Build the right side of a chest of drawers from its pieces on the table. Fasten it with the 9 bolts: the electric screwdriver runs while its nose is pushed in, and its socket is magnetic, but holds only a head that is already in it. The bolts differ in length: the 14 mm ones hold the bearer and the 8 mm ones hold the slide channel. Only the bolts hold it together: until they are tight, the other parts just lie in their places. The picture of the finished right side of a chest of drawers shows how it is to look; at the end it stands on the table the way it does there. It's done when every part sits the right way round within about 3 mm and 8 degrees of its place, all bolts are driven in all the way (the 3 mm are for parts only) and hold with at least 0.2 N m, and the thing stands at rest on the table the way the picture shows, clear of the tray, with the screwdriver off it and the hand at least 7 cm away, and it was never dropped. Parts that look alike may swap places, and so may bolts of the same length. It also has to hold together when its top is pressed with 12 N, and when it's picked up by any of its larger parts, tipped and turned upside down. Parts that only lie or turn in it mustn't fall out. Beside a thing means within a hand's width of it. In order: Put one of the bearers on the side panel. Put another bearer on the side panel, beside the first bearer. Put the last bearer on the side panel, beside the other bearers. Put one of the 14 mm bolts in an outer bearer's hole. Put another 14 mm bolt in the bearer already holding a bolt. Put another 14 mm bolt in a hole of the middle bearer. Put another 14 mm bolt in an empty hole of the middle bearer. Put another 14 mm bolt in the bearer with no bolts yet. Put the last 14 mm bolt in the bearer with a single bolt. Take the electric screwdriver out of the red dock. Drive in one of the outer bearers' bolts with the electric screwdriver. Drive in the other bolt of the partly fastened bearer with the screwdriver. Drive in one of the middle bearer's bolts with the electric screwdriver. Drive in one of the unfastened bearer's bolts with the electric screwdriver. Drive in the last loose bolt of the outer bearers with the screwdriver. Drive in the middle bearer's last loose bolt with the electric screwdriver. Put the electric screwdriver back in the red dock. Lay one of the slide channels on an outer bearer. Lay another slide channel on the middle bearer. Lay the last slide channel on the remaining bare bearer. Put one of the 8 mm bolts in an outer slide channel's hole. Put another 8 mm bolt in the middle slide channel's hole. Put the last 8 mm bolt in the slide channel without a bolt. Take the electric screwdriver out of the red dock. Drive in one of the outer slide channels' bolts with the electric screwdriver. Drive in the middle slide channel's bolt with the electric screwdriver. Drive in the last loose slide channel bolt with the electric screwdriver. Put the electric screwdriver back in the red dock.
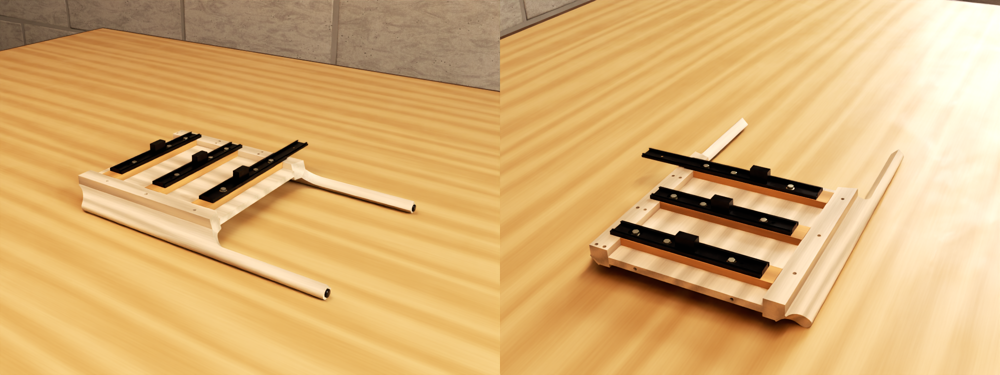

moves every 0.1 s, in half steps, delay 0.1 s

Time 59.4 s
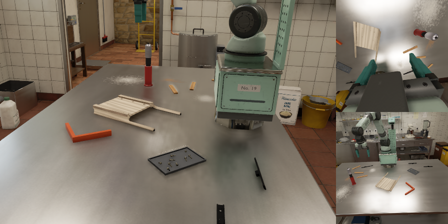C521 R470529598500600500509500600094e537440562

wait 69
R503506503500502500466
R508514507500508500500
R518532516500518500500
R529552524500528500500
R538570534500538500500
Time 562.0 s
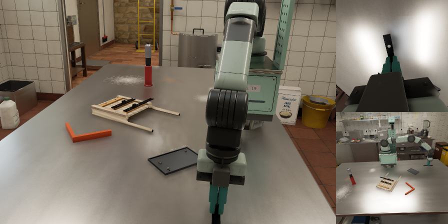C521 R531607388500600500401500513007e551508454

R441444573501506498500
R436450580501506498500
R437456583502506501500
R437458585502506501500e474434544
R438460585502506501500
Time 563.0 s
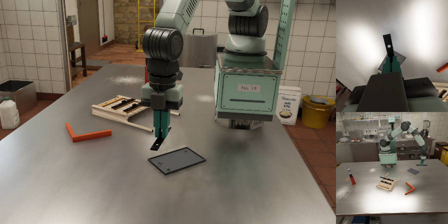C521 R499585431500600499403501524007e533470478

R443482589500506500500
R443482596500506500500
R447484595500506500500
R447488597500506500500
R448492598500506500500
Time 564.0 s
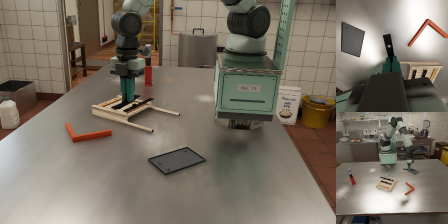C521 R471579482500600499406500535007e518458507

R456508601502506501500e473504545
R460510600500506500500
R461514605500508500500
R459516604500508500500
R461520603502506501500
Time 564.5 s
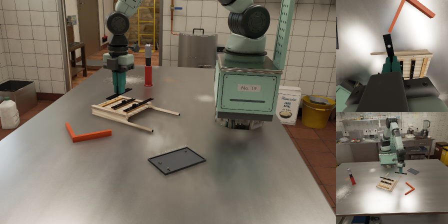C521 R460582508501600499409501541007e510459521

R464522602502506501500
R464526596500506500500
R464532602500508500500
R466538603500508500500
R466542596499506502500
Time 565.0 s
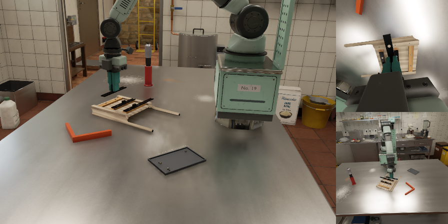C521 R450589535501600500412501547007e502466537

R471544590499506502500
R475544585500506500500e474546544
R482538568502504501500
R489528545
R494518526
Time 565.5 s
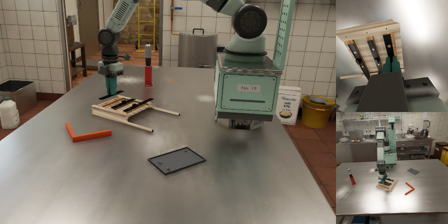C521 R443600556500600500414500551007e495477550

R497506507500502500500
R499500502
hold
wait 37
R500502500
R500504500
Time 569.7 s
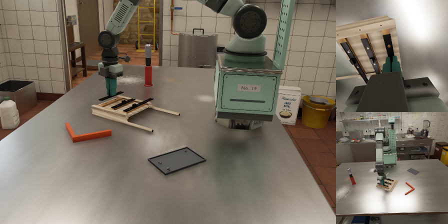C521 R443601558500600500414500551007e494479552

R501508498498498499500
R503510499
R504510501
R502508501
R501510498
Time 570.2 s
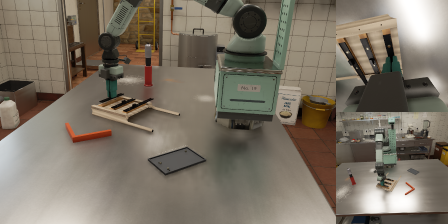C521 R443604558501600499414501551007e493481552

R501510498
R501510498
R500508500
R500506500
R500506500
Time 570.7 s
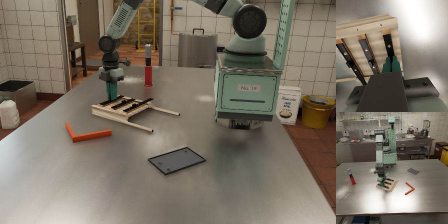C521 R443606558501600499414501551007e492482552

R500504500
R500500500
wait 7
R502502501
R504504501
R501504503
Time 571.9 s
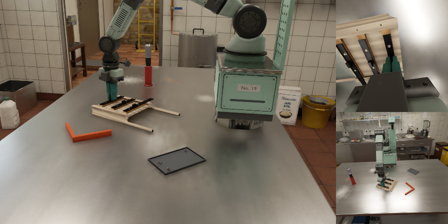C521 R443606558500600499414501551007e492482552

R497504501
R498504499
R503502497
R503502499
R501502503
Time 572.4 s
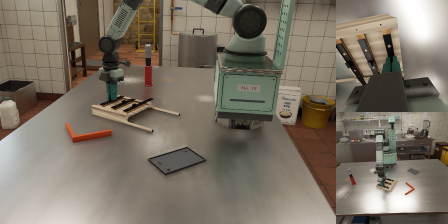C521 R444607558501600499414501551007e492483552

R499502502
R497502497
R500502496
R504502500
R502502501
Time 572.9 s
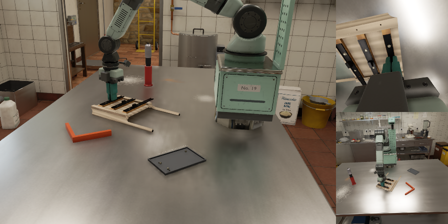C521 R443607558501600499414501551007e492483552

R498502499
hold
R501502496
R503502499
R502502501
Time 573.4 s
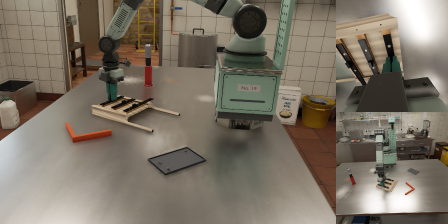C521 R444607558501600499414501551007e492483552

R501502503
R500502500
hold
hold
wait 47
R500502500500500500515
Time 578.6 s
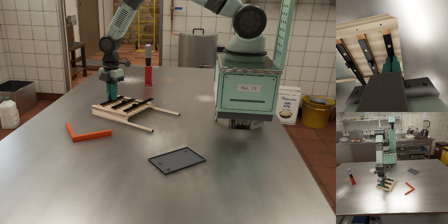C521 R444607558501600499414501551007e492483553

R500502500500500500513
hold
hold
R500496500
R500486500
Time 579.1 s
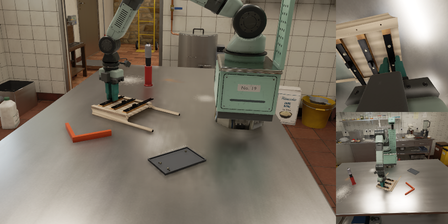C521 R444607558501600499414501551020e492483553

R501474496497502501500
R509458478495510502500
R516450455488520504500
R524448428481532503500
R534454414478540502500
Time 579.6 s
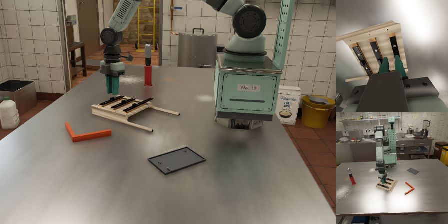C521 R446597552498600493419502559020e496475552

R541462402475542499500
R543468403474542496500
R544472399471542493500
R543478401470542488516
R545482397468542483500
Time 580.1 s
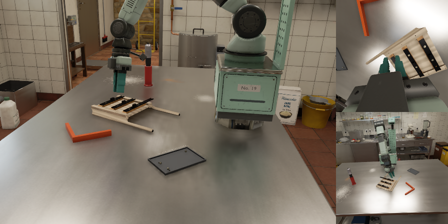C521 R457588526494596472447521582020e503464552

R545484397469540479500
R546490400470538473500
R547496396471538469500e487518501
R545502402473536466500
R546502404474534462500
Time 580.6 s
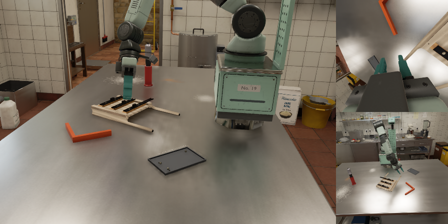C521 R469586499501586449488551585036e504464553

R548504405476532458500
R553506405479530455500
R554512407482528452500
R553516409483524450500e466552467
R551522408485522447500
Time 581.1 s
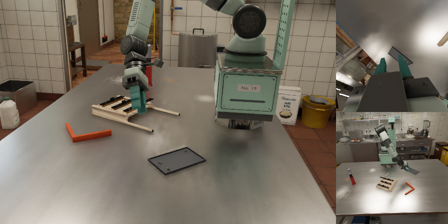C521 R483588474516571432535561572036e497474550

R549526414490520444500
R548530416494518444500
R550536417497516443500
R549544420499514442500
R549548425501510442500
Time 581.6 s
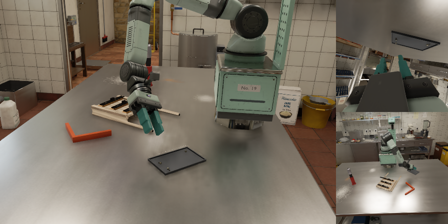C521 R496596451536553424572536559036e488491536

R544550431503508448500
R535548443505506455500
R524536460504504467500
R514524475504502480500
R504512489501500492500
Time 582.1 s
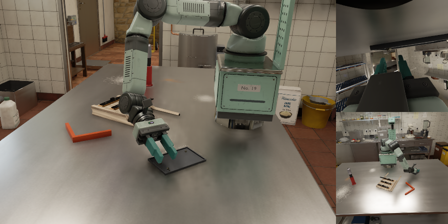C521 R506607437551538423583502556036e486512520

hold
hold
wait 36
R500500500500500500476
R500502500
R500502500500498500500
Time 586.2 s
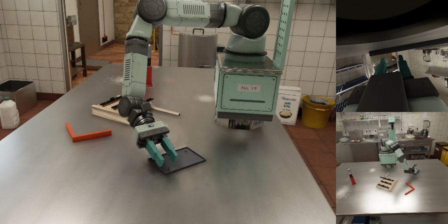C521 R506608436552537423583500556036e486514519

R502502501
R502502501500498500500
R500504500500498500500
R500504500500498500500
R500502500500498500500
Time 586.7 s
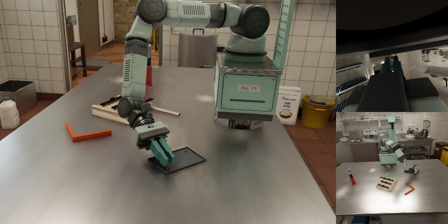C521 R506609436553537424582500557012e486515518

R500502500500498500500
R500504500500496500500
R500504500
R500506500
R499510502
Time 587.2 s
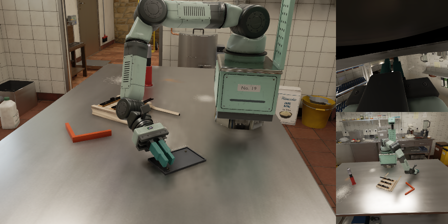C521 R506610436555537425580500559012e487516517

R499510502
R500508500
R500508500
R500506500
R500504500
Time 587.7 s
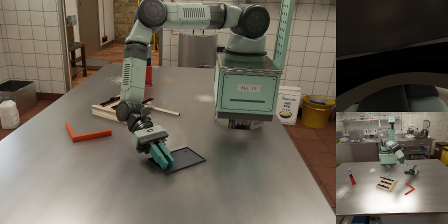C521 R506612436555537425580500559012e487518516

R500504500
R500506500
R500500500
hold
hold
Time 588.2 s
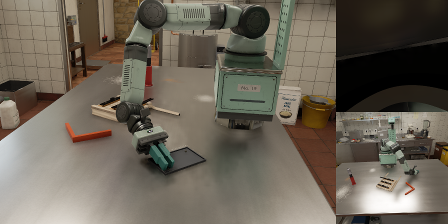C521 R506612436555537425580500559012e487519516

hold
hold
hold
hold
hold
hold
R497500501
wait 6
R501500498
hold
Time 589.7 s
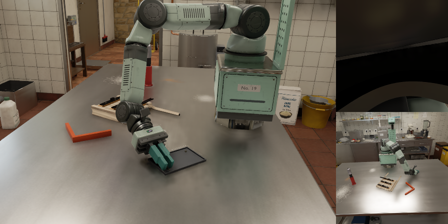C521 R506612436555537425581500559012e487518516

R501500498
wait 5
R500500500500500500497
hold
hold
R500500500500500500497
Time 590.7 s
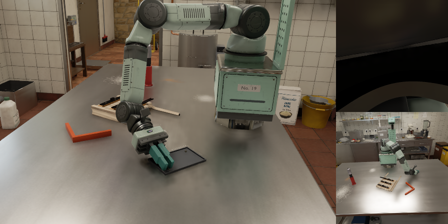C521 R506612436555537425581500559007e487518516

hold
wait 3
R500500500500500500508
hold
hold
hold
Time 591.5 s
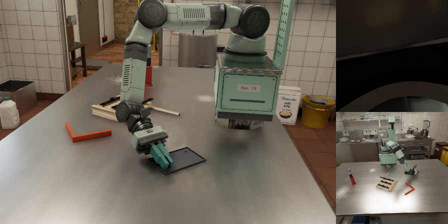C521 R506612436555537425581500559006e487518516

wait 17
R500498500500500500505
R500488500
R498474506498498506500
R486458525492496525500
R473448545487492544500
R463446561483486560500
